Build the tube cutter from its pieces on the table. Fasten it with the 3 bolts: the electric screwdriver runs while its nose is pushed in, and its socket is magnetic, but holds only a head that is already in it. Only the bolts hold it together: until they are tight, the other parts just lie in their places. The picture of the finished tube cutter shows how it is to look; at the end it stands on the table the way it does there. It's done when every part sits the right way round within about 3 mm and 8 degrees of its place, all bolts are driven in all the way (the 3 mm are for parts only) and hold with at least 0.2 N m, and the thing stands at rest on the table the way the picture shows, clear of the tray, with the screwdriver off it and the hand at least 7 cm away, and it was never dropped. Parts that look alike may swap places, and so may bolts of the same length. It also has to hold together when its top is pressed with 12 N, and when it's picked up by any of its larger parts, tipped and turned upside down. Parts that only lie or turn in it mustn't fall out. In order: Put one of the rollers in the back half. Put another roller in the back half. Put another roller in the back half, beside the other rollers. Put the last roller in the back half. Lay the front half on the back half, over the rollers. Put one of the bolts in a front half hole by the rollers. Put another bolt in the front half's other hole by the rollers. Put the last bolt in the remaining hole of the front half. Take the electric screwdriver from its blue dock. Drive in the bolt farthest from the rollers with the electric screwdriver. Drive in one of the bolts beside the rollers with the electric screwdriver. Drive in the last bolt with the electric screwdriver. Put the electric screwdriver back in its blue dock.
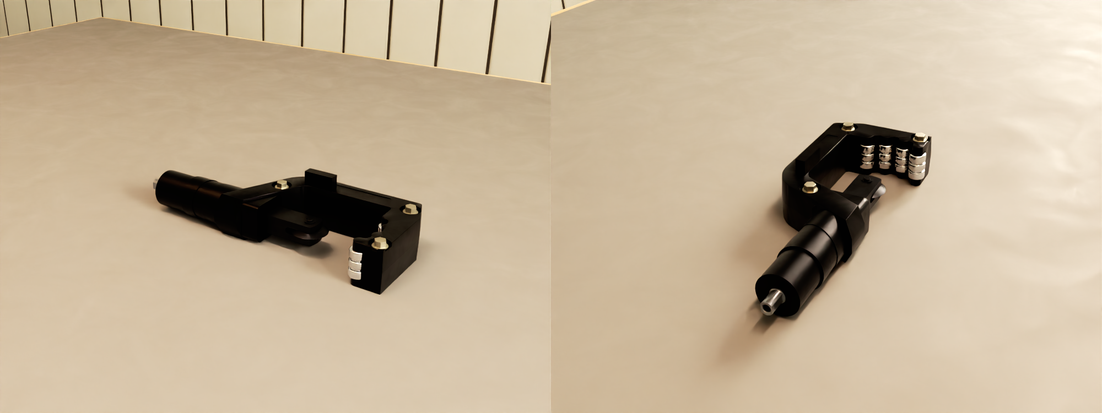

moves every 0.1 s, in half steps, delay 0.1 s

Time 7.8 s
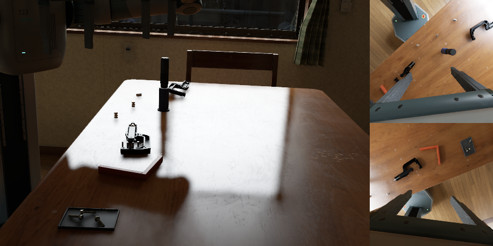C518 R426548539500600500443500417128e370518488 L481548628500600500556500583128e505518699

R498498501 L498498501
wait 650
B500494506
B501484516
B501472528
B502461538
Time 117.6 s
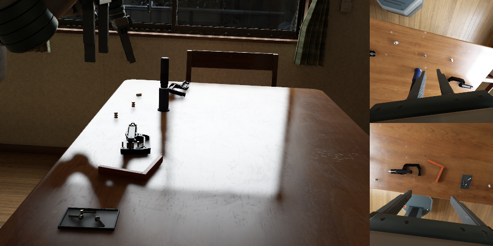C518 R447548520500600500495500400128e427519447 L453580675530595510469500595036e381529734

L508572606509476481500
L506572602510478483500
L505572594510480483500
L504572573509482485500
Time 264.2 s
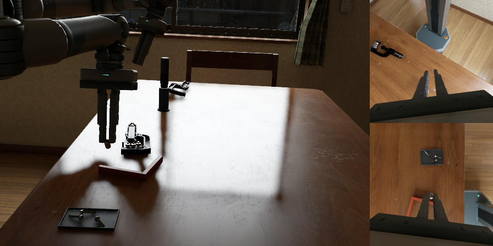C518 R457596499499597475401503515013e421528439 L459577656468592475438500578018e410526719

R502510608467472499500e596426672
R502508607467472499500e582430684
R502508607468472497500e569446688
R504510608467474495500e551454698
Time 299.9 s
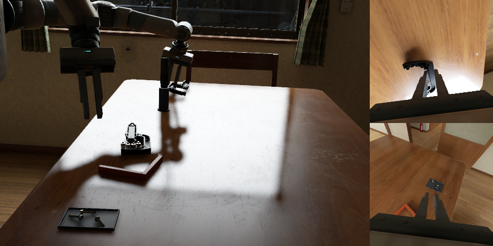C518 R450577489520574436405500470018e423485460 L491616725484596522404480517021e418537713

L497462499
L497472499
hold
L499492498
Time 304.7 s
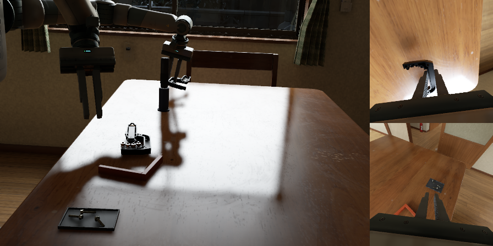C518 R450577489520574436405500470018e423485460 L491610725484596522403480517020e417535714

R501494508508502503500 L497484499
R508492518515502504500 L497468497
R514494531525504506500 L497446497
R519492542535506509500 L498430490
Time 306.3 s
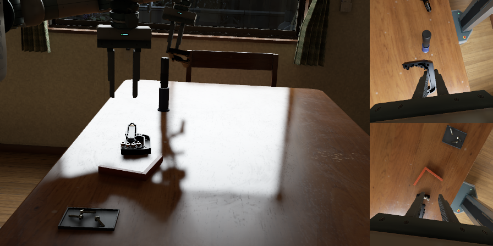C518 R464572521498600510402499483046e418497444 L491571687483596478402486515020e420522711

R526492558546506506500 L493426387462492499500
R528492558546508506500 L493432385461492500500
R527490556545508504500 L494440382461494500500
R527488556545508504500 L496458379459494501500
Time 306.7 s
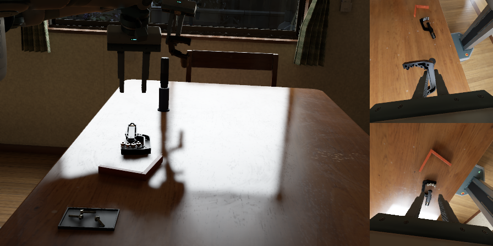C518 R469571532495593537401499487046e419506441 L491558667484588456402489514020e421521710

R525488557547506503500 L500478373456492500500
R526490558547508503500 L502492368454490501500e504542500
R523490557547508503500 L500498368454490501500
R523490556547508501500 L500498367453492499500
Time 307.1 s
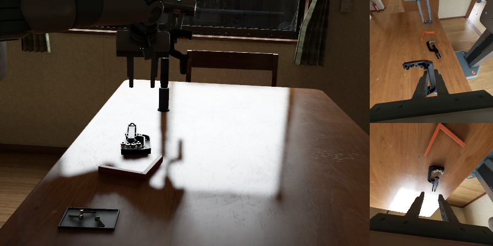C518 R474569543494579561400500491046e420516439 L491554645486574435401492512020e421526710

R523490556547508501500 L497502366453492499500
R523488557547508501500 L498504363453492499500e506562493
R526486558547508501500e511582510 L499504365453492499500
R526488558547506501500 L499504369455492498500
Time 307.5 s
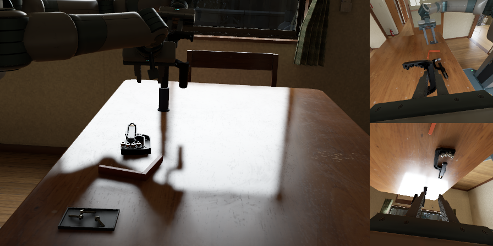C518 R479568553496559581400500496046e420529438 L491554621490554416401496510020e422536710

R524486559546508499500 L497502376457492497500
R521490563548508499500 L497504394462494497500
R521490563548508499500 L495506421471496498500e510550478
R522490560546508499500 L497506449482496499500
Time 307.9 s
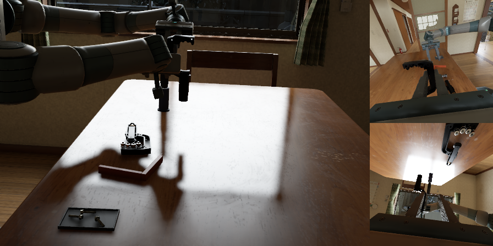C518 R484566564500534594400500500046e422544441 L491555599494530405400500507020e424548707

R525490557543506498500 L498502475
R521492547539506498500
R516492537530506498500
R510494522519504498500 L497496499497500499500
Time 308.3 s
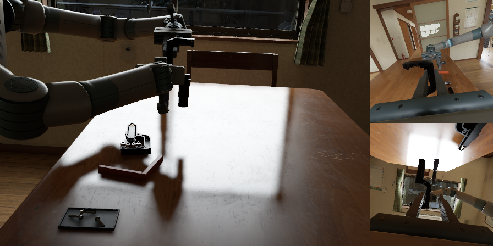C518 R488564574503509600400500503046e424562448 L491556593495523403400500505020e424551706

hold
hold
hold
hold
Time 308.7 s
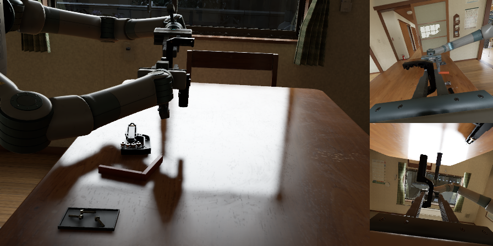C518 R490564577505500600400501505046e424568451 L491556593495522403400501505020e424552706

hold
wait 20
R498498501500500500490
R500500511
R502500523
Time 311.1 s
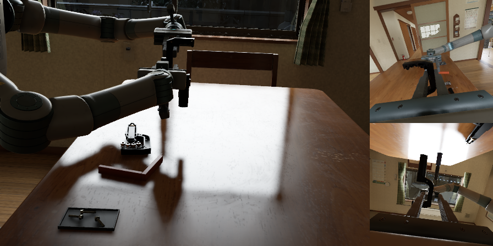C518 R490564577505500600400500505036e424568451 L491556593495522403400500505020e424552706

R503502540502500499500 L497498499
R502502554
R501504561
R502502558
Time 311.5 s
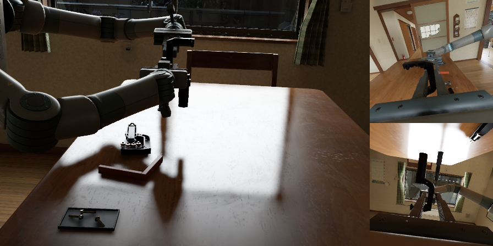C518 R491565585505499600400501505036e426570456 L491556593495522403400500505020e424552706

R500500550
R498498540
R499498527
R497498519
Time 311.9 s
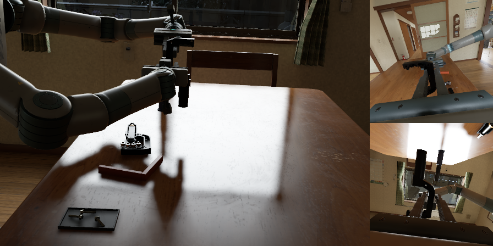C518 R491565594505499600400501505036e430570463 L491556593495522403400500505020e424552706

hold
hold
hold
R497496499500500500464
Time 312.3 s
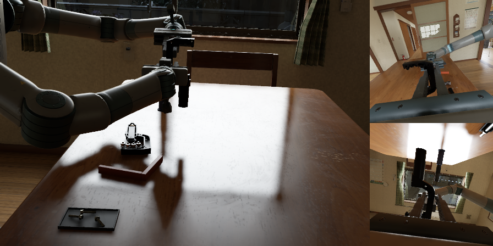C518 R491565596505500600400501505036e431571464 L491556593495522403400500505020e424552706

hold
hold
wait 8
L497498499502500499518
hold
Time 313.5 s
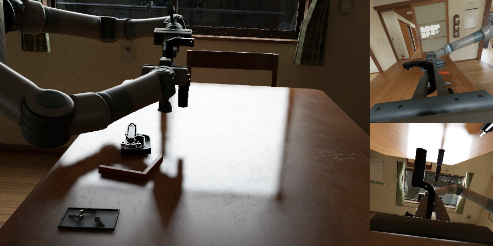C518 R491565596505500600400500505020e431570464 L491556593495522403400500505020e424552706

hold
hold
L496496502
L498494510
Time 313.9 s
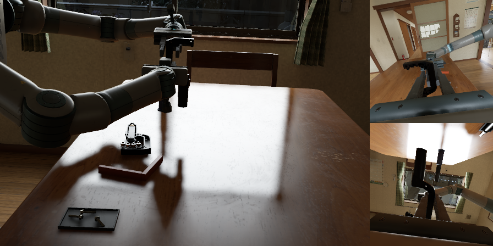C518 R491565596505500600400500505020e431570464 L491556593495523403400500505038e424551706

L496492526
L498490545
L498486560
L498484573
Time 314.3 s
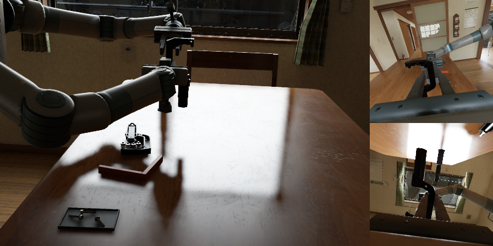C518 R491565596505500600400500505020e431570464 L491555598495523403400500505038e422551707

L495482583506500499500
L491482594513500499500
L487480604521500497500
L481482614528502499500e470448531
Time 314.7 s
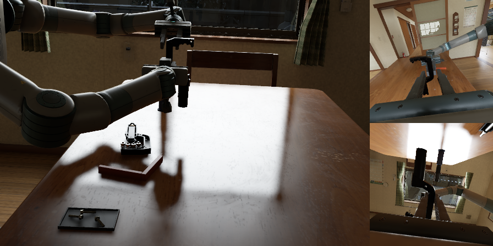C518 R491565596505500600400500505020e431570464 L490552614496527404400500505038e417548713

L477486620532502499500
L476492622534500498500
L477500620534500498500
L477508611532500499500
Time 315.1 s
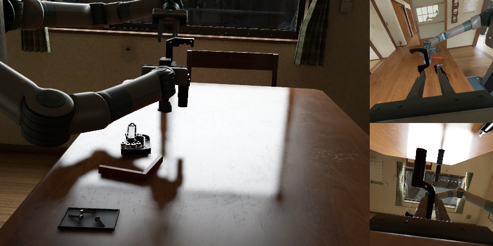C518 R491565596505500600400500505020e431570464 L487551636496544411400501505038e411539719

L480510592528502499500
L483508569522502499500
L488502542
L494500520506500499500
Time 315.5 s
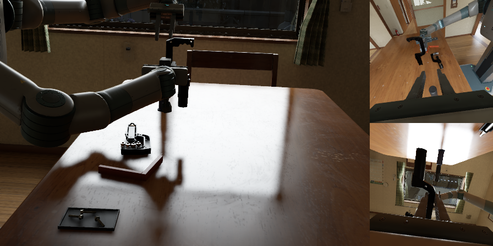C518 R491565596505500600400500505020e431570464 L484552652496558418400501505038e406535722

hold
hold
hold
hold
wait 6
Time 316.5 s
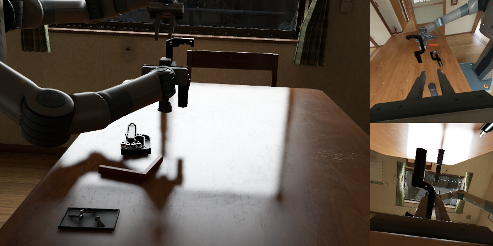C518 R491565596505500600400500505020e431570464 L483552654496559419400501505038e405534723

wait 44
R498498496500502500500
R498500495496508500500
R497502493492516501500
R494506492487526501500
R494510492484532503500
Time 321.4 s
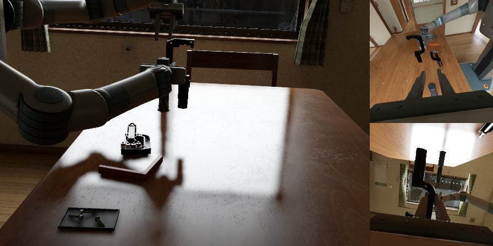C518 R491566595511503599401500511020e430568462 L483553654496559419400500505038e405534723

R492510488480538504500
R492510488480540504500
R492510486479540507500e525318502
R493514484479540507500
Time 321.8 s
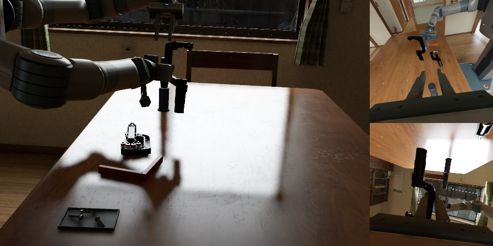C518 R490568594534514593406500534020e432548455 L483552654496559419400500505038e405534723

R494516483478542510500
R496520482479542512500e522360565
R497518484480542513500
R496516486482542513500
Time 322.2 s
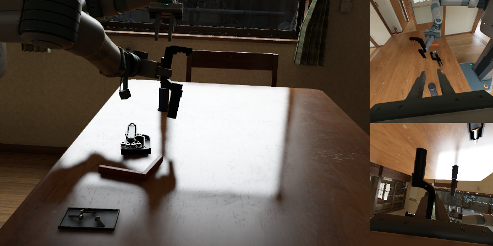C518 R489572591554528579418499557020e436520461 L483553654496559419400501505038e405533723

R495512489482542514500
R493514490482542514500
R493516490485542515500
R493516490486542517500
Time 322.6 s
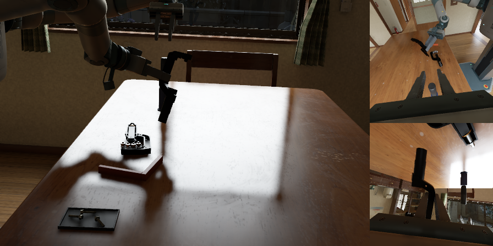C518 R489575589569541559435500576020e439502475 L483552654496559419400501505038e405534723

R493516490488542518500
R491514491488542518500
R492514492491540519500e501460591
R490514493494540520500
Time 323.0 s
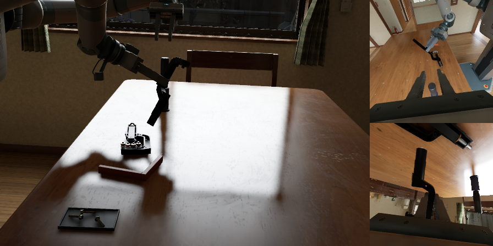C518 R488578586577553537457500590020e440493491 L483553654496559419400500505038e405534723

R492512492494542520500
R492512492494542520500
R493512490496542521500
R492514488498540521500
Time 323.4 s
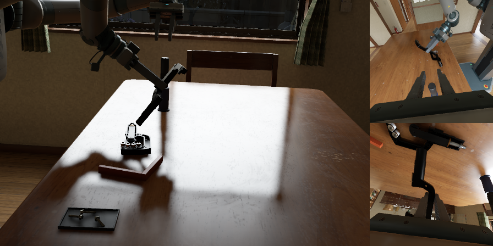C518 R487581585576564514481500598020e440488505 L483553654496559419400501505038e405534723

R492516488499540522500
R492516488501540522500
R492514488501542522500
R491514489503542521500
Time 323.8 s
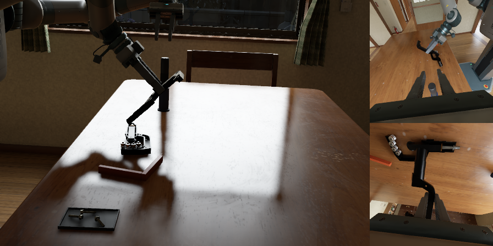C518 R487584583567574496507500600020e440487514 L483552654496559419400501505038e405534723

R492512488503542521500
R492514488504540520500
R494516487506540519500
R494516487508540518500
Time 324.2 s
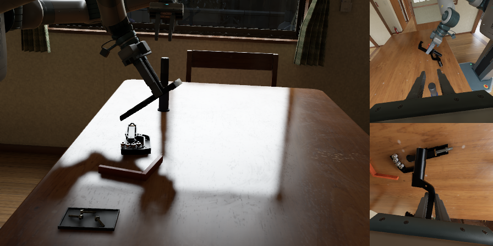C518 R486587581554582482532500595020e441490518 L483552654496559419400501505038e405534723

R497512488510540517500
R494512487511542519500
R494512487513542518500
R494514487512542517500e508528499
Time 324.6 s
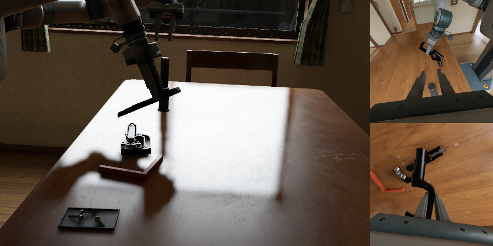C518 R485590579538589475555500583020e443495519 L483552654496559419400501505038e405534723

R494514487514540516500 Le505494498
R494514487515540515500
R493514485517540514500
R493516485516540512500
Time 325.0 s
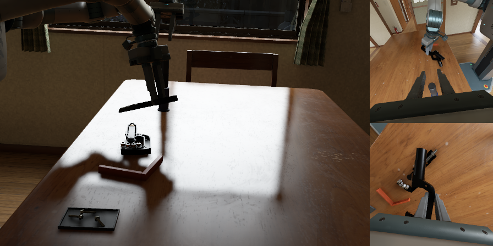C518 R485593577522594476574500567020e444500518 L483552654496559419400501505038e405534723

R492516486516542512500
R492516488518542512500
R492514488519542509500
R494514487519540509500e503522463
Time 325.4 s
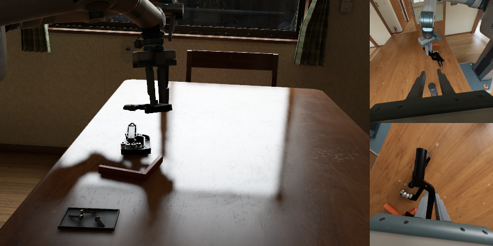C518 R484597575509598482589500545020e446505512 L483553654496559419400501505038e405534723

R494512487520540506500
R494514487520538506500
R492518488520538504500
R495530489517532503500
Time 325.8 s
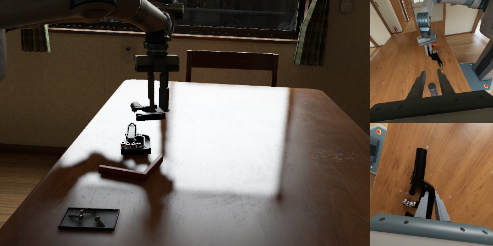C518 R483600573502600493598499522020e447508504 L483552654496559419400501505038e405534723

R497542493512522501500
R498546496507512501500
R498540496
R499524498e502516505
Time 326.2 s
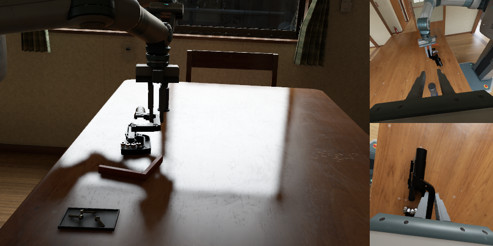C518 R483607572500600500600500509020e447514499 L483552654496559419400501505038e405534723

R497512497
hold
hold
hold
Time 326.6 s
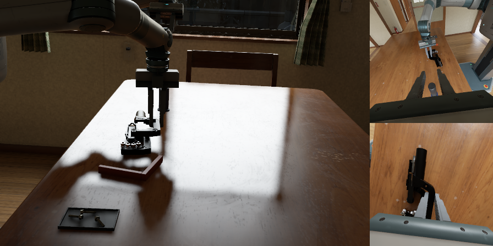C518 R483610572500600500600500509020e447515499 L483552654496559419400501505038e405534723

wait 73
R495498494
R487498486
R478502475
R467506465
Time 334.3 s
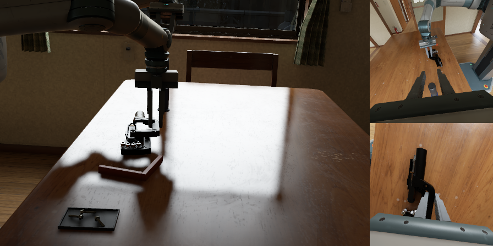C518 R482610571500600500600500509020e447515498 L483553654496559419400500505038e405534723

R465506461
R469504466
R479500479
R489498490
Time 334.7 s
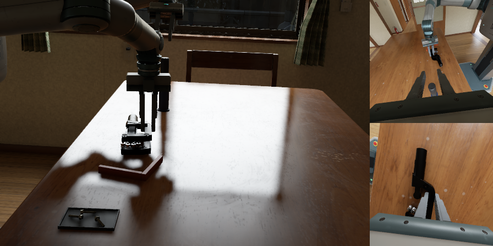C518 R476612565501600500600499509020e446515491 L483552654496559419400501505038e405534723

hold
hold
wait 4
R499500498
R500504500
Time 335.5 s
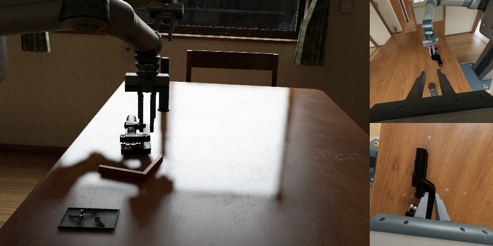C518 R476612564500600500600500509020e446515490 L483553654496559419400501505038e405534723

R502506499
R500508500
R497508499
R496508500
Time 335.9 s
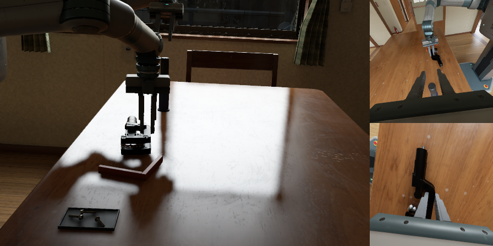C518 R476613564500600500600500509020e446516490 L483552654496559419400501505038e405534723

R497506499
R499504498
hold
R499500498
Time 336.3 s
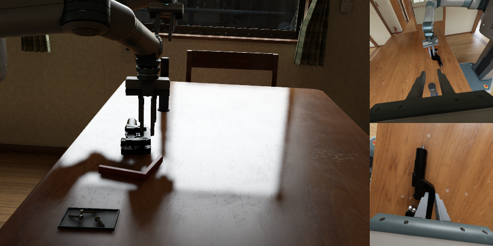C518 R476615564500600500600500509020e446517490 L483552654496559419400501505038e405534723

R501498497
R502498499
hold
R498498501
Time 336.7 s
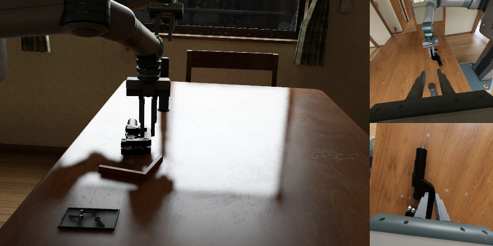C518 R476615564500600500600500509020e446517490 L483552654496559419400501505038e405534723

Re501496506
R496498500
hold
R497498499
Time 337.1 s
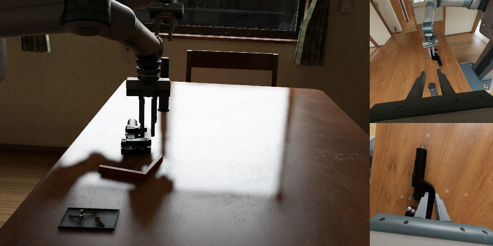C518 R476615565500600500600500509020e446516491 L483552654496559419400501505038e405534723

R497500499
R497502499
R497502499
hold
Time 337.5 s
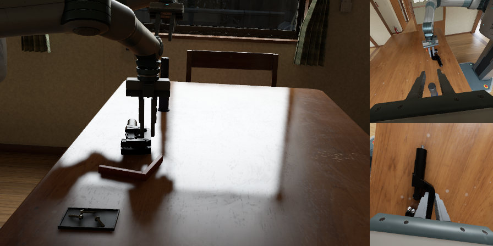C518 R476615565500600500600500509020e446516491 L483552654496559419400501505038e405534723

R497500499
R497500497
R498502496502502499500
hold
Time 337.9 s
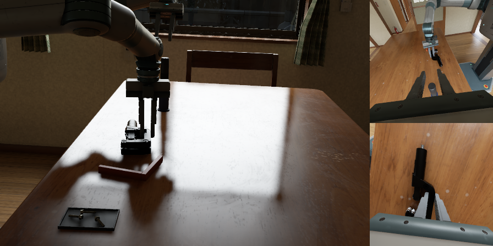C518 R476616565500600500600500509020e446517491 L483552654496559419400501505038e405534723

R498502496503500501500
R497504499
R497502499502500499500
hold
